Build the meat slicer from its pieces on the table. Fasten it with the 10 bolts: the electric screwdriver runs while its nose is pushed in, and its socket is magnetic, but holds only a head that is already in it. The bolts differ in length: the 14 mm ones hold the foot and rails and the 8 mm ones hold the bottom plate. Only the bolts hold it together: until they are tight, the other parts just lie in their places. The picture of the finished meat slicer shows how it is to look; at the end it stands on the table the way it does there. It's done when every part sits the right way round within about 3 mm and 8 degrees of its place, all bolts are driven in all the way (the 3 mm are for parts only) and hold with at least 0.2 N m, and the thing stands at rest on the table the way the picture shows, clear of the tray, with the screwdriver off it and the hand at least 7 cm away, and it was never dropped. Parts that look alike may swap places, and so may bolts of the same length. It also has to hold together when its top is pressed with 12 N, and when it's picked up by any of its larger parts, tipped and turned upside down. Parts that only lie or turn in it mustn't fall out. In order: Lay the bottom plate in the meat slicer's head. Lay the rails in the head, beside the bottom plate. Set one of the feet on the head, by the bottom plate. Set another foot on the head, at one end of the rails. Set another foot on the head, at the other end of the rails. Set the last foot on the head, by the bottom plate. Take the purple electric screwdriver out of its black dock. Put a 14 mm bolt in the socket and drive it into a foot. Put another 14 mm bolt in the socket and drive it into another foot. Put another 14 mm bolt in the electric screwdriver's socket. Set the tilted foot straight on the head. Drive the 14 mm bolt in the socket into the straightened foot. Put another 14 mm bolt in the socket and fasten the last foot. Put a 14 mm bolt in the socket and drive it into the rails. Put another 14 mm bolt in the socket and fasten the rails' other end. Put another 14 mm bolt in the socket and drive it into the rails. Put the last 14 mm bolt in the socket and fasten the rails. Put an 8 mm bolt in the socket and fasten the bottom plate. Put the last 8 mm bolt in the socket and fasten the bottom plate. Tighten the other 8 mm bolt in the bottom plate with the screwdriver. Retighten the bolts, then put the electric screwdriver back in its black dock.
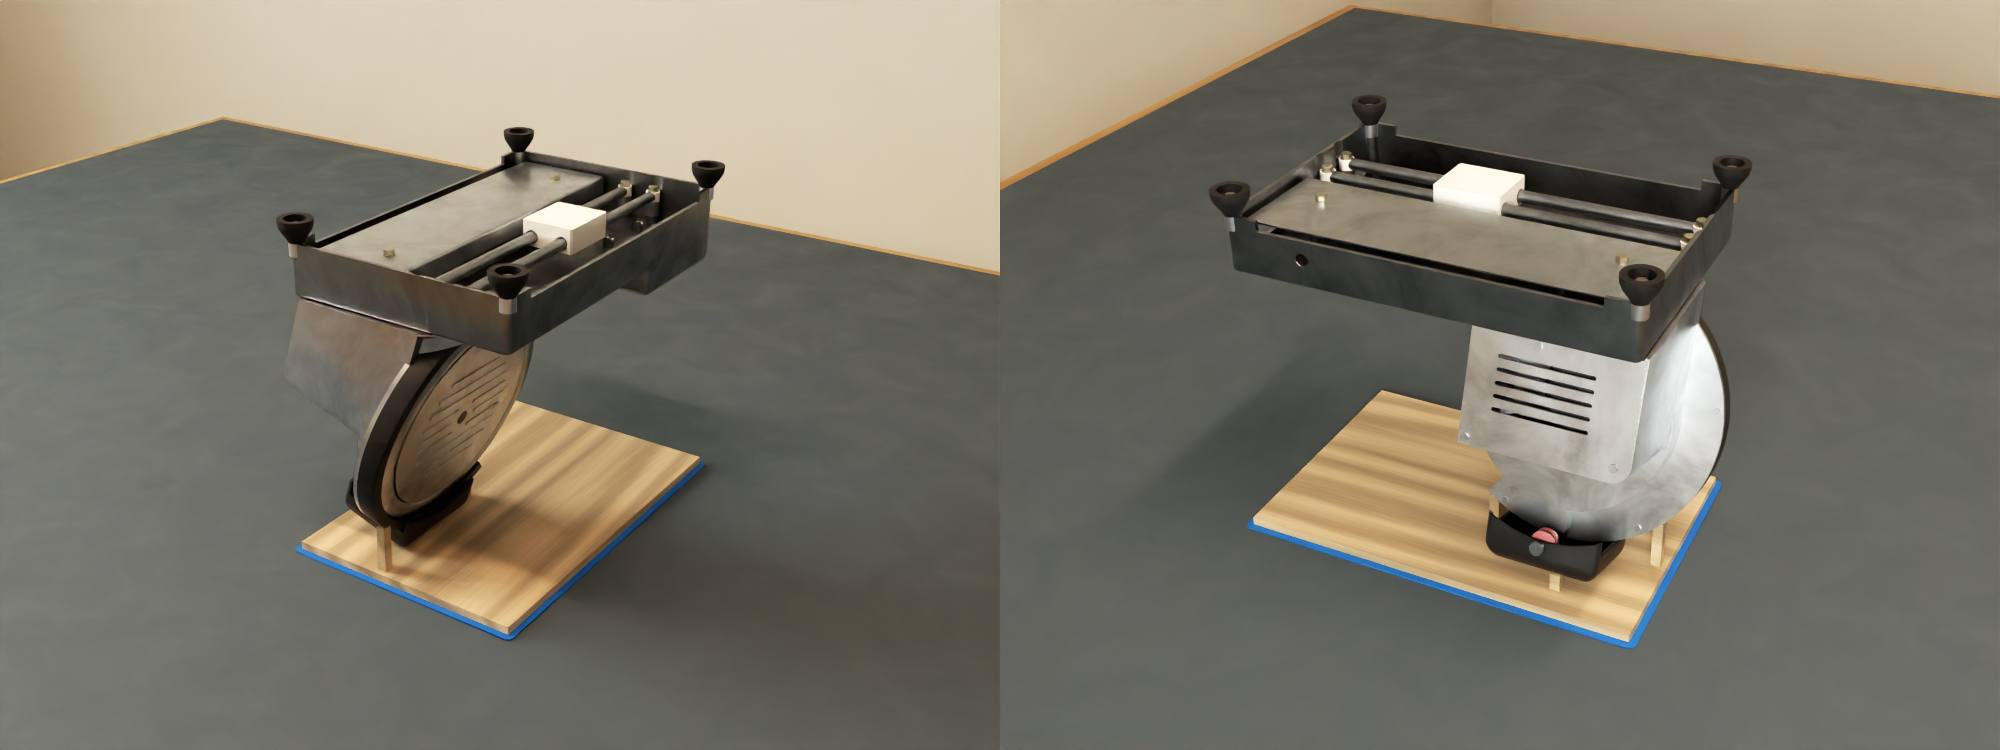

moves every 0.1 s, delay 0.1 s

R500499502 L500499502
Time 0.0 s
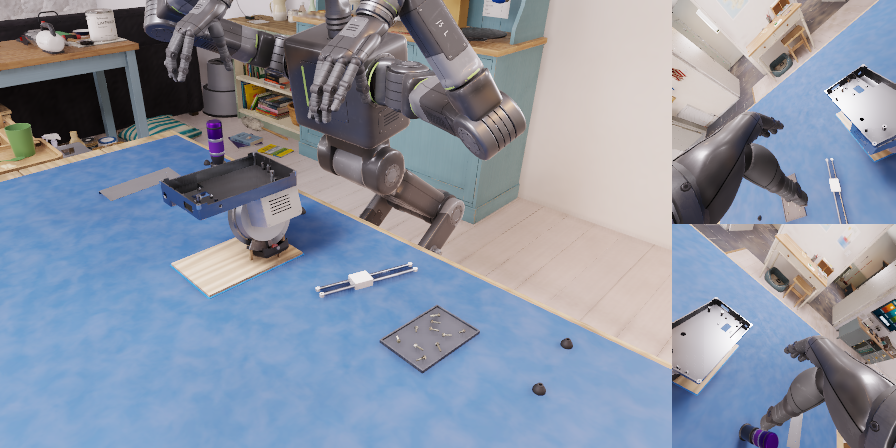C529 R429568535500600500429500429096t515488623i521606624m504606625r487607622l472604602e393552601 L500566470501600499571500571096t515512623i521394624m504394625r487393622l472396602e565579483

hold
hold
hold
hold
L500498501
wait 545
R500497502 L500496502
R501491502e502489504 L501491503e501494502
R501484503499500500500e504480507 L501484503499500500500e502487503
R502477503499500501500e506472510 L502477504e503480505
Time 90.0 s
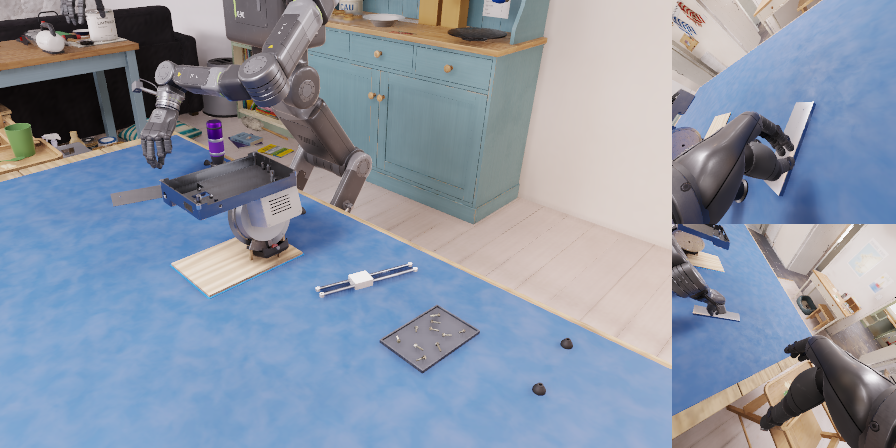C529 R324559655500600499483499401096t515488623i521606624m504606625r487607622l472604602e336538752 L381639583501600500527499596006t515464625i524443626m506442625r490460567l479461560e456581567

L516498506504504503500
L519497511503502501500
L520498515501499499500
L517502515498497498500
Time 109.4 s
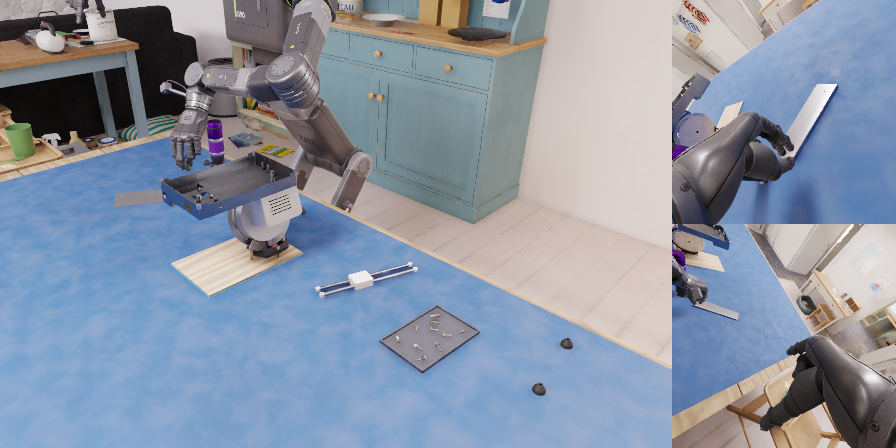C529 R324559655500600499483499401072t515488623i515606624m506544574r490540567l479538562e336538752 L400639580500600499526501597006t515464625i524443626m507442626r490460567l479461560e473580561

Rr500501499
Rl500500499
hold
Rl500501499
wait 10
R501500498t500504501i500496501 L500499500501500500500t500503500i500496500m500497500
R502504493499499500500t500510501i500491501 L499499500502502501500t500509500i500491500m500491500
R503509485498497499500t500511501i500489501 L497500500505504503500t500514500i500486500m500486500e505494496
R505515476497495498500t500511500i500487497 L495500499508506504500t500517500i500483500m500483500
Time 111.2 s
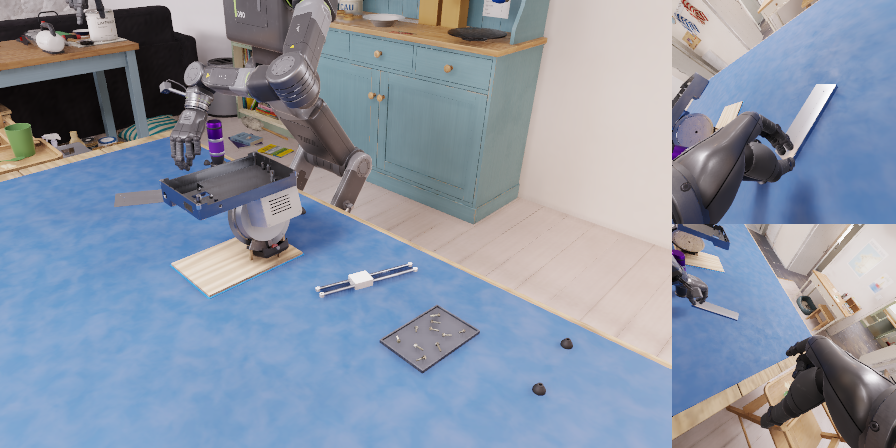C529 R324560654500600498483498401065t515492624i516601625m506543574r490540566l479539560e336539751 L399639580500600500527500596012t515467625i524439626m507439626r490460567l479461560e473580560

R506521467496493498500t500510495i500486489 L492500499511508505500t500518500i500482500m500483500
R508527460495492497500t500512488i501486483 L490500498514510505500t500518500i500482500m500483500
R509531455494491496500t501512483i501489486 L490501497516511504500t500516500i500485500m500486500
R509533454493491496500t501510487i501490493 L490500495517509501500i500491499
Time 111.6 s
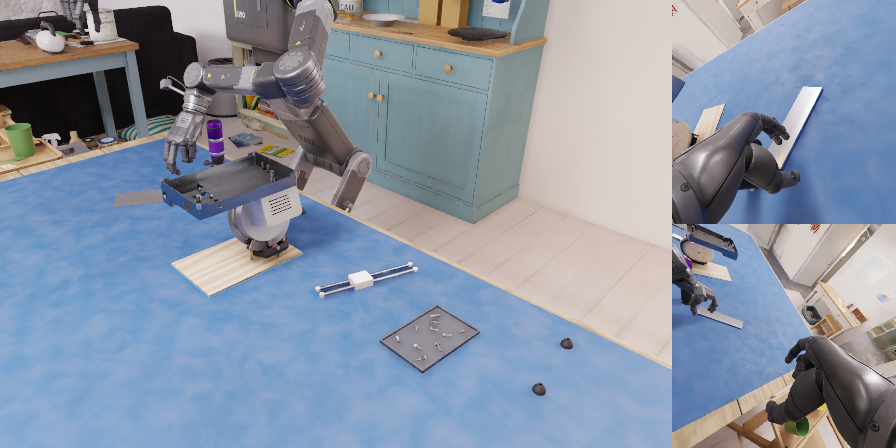C529 R326568642504600493492494401039t515508620i516581615m506543574r490540566l479539560e332542744 L396639580495599514537488592055t515488625i524418626m507418626r490460567l479461560e478577558

R508533454493491496500t501511493i500497499 L490499493518507498500
R508533454492491496500t499503498i500496500e492518467 L490498492518505494500
R509532454492491496500t500504499 L491497490517502491500
R509532454491491497500t500502500 L493496488516499486500
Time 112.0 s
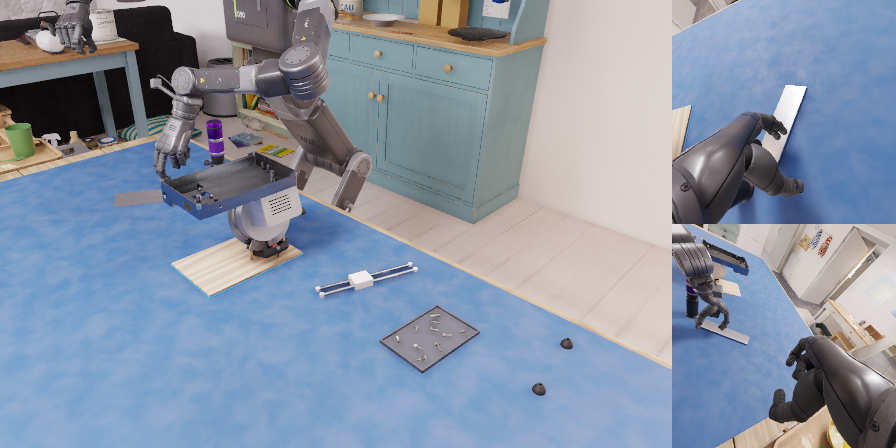C529 R330582623511598485504485401023t517520607i517573608m506543574r490540566l479539560e328549730 L392639579500592538546466582074t515498625i524409625m507409626r490460567l479461560e479574557

R510533455491492497500t500503500 L497496487513496483500
R510533455491493497500t500500499i500498499 L499495487509493482500
R511532456491494498500t500504498i501494498m500500498r500500498l500500498 L502496487504490482500
R511532456491496499500t501507498i502491497m500500497r500500497l501500497 L504496488498488484500
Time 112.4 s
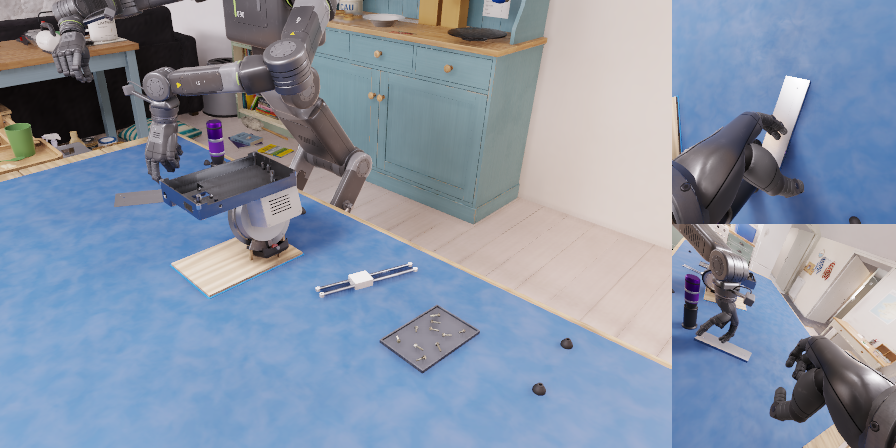C529 R334596605519595476514474405020t516522607i517571608m506543574r490540566l479539560e327559715 L391638574517582555532443576074t515498625i524409625m507409626r490460567l479461560e470571557

R512533455492497500500t501501501i500502501m500500501r500500501l500499500e510527461 L505497490493487487500e481491501
R512533455492498501500t500498501m500500502r500500502l500500501 L507497492487486491500
R512532455493499502500l500500502 L508498494483485495500
R513533455493500503500 L509498497478485499500
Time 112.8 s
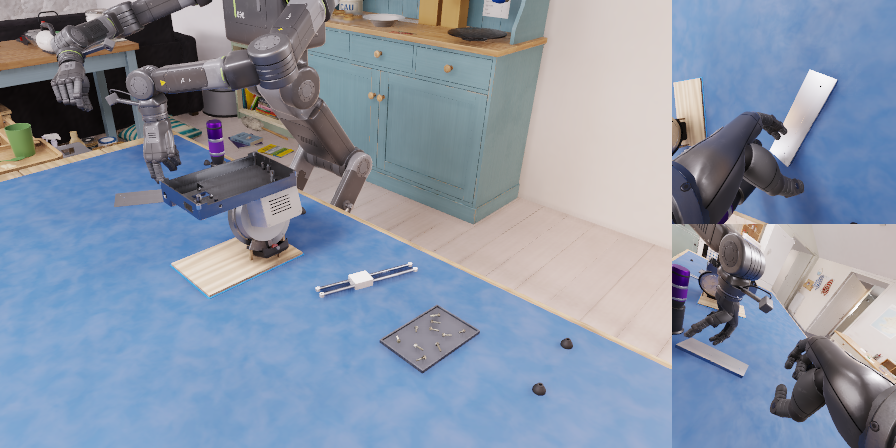C529 R338609586521592467519463409016t517525606i517569607m506543574r490540566l479539559e331570700 L392637570522582553507445583074t515498625i524409625m507409626r490460567l479461560e463568557

R513532455493501504500 L509500499475485502500
R512533455494501504500 L509501501473485505500
R511531457494502505500 L508504503474486506500
R510527461495502505500 L507507504477488507500
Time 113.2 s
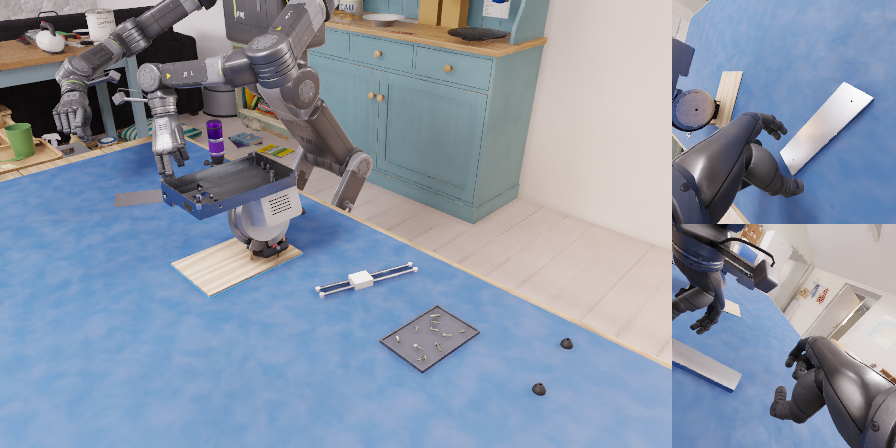C529 R343623568518590460520456412019t517523606i517571608m506543574r490540566l479539560e341581683 L395637567512596527488475596074t515498625i524409625m507409626r490460567l479461560e462568558

R508521469496502504500 L505510503482491506500
R505515478497501503500 L504513502488494504500
R503509487 L502513502493497502500
L501511502
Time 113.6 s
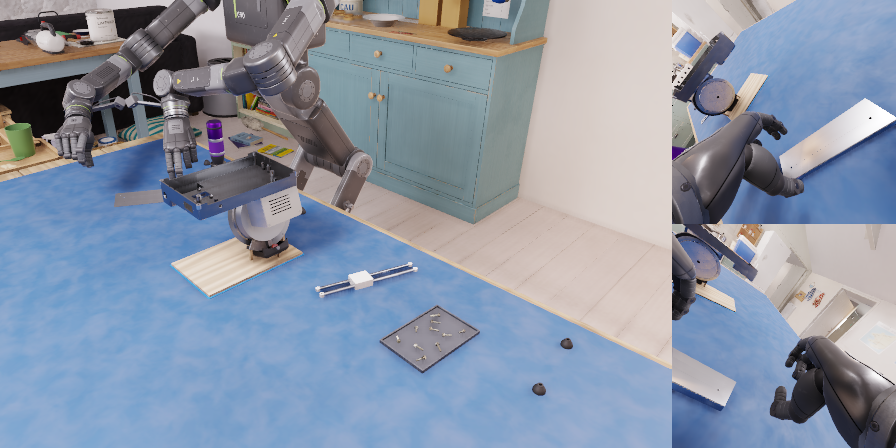C529 R346633554513588455521453414019t517523606i517571608m506543574r490540566l479539560e353586669 L397641567502600502476499597074t515498625i524409625m507409626r490460567l479461560e460573560

R501500499 L500507501
L500503500
R501498501
hold
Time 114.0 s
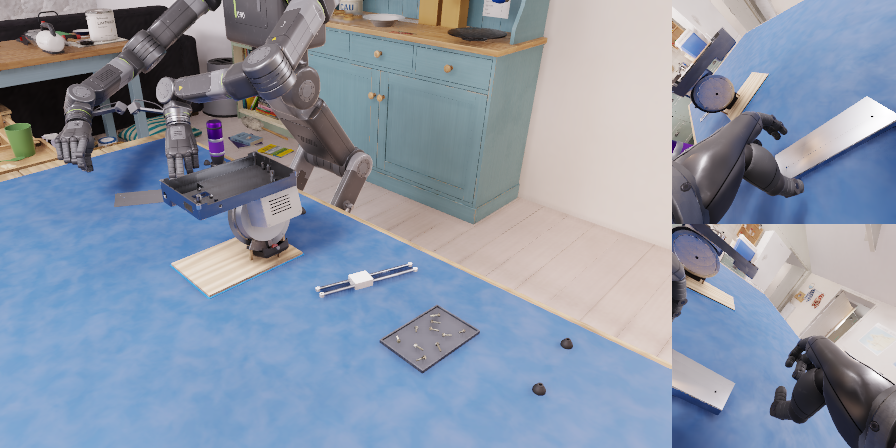C529 R346634553512588454521453415019t517523606i517571608m506543574r490540566l479539560e354586666 L397645567501600499475501597074t515498625i524409625m507409626r490460567l479461560e460575561

hold
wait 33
L501501501
L501504501
L501508501e498501501
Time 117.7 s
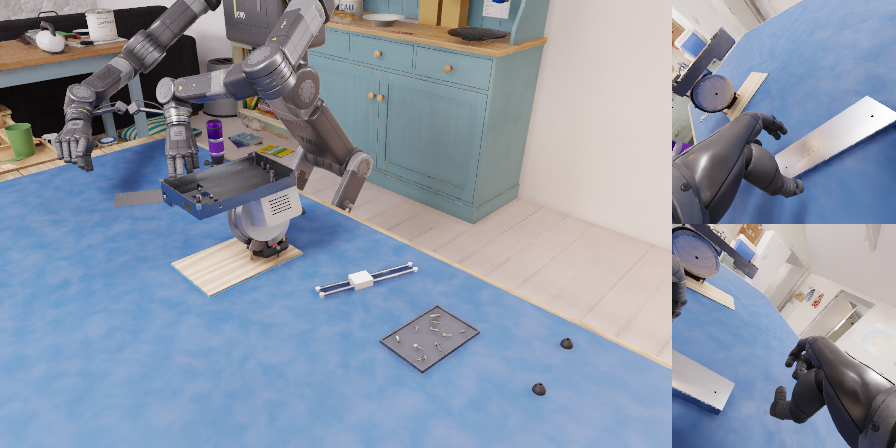C529 R346634553512588454521453415019t517523606i517571608m506543574r490540566l479539560e354586667 L397645567501600500475501597074t515498625i524409625m507409626r490460567l479461560e460575561

L500510501
L500512501
L500512501
L500510502
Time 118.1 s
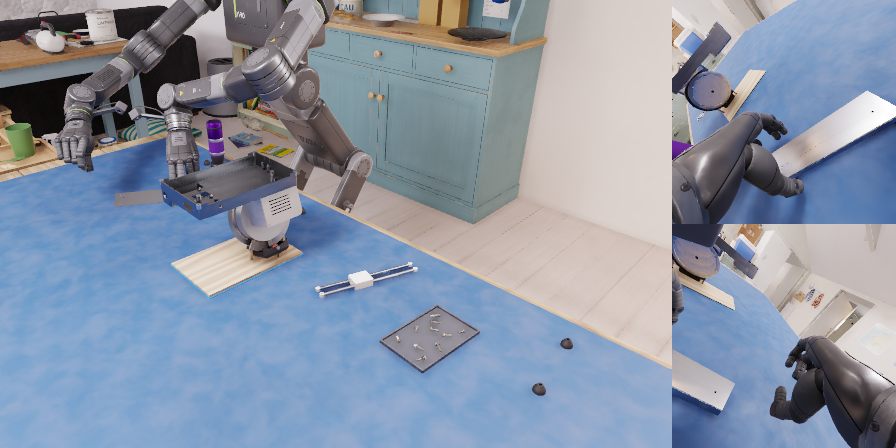C529 R346634553512588454521453415019t517523606i517571608m506543574r490540566l479539560e354586667 L397650567501600499475501597074t515498625i524409625m507409626r490460567l479461560e459576562

L500506501
L501504502
L501504501
Lt500498499i500505500m500504500
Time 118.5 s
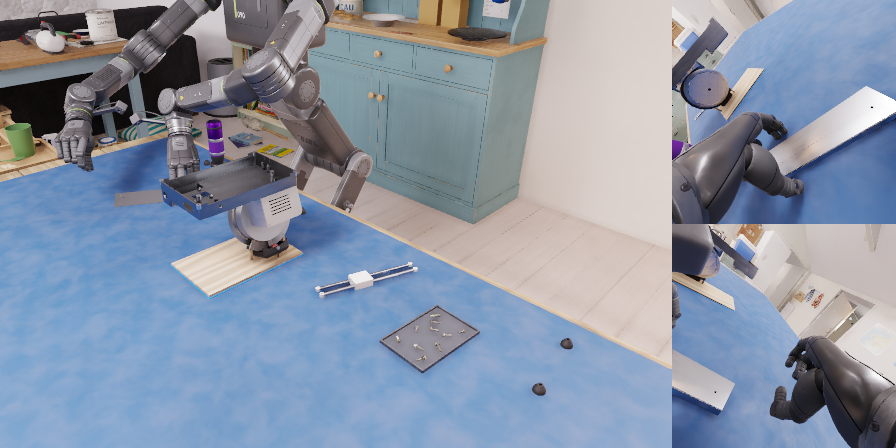C529 R346634553512588454521452415019t517523606i517571608m506543574r490540566l479539560e354586667 L397652567501600499475501597074t515498625i524409625m506409625r490460567l479461560e459578563

Lt500492499i500511500m500510500
L501504502t500489500i500513500m500512500
Lt500486500i500513500m500512500
Lt500486500i500512500m500512500
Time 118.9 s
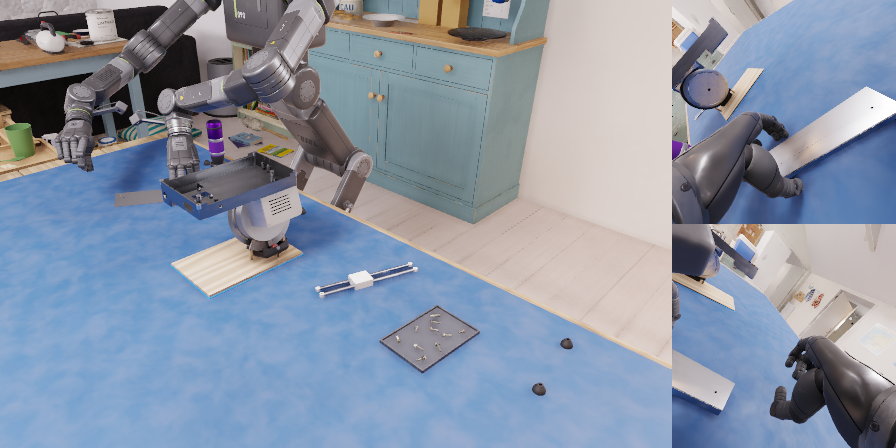C529 R346634553512588454521453415019t517523606i517571608m506543574r490540566l479539560e354586667 L397652567501600499475501597064t515496624i524418625m506414625r490460567l479461560e459578563

Li500505500m500512500
Lt501488500i500498500m500511500
Lt501497500i499501500m500501500r500500499l500500499
Lt501492500i499503500m500502500r500500497l500500498
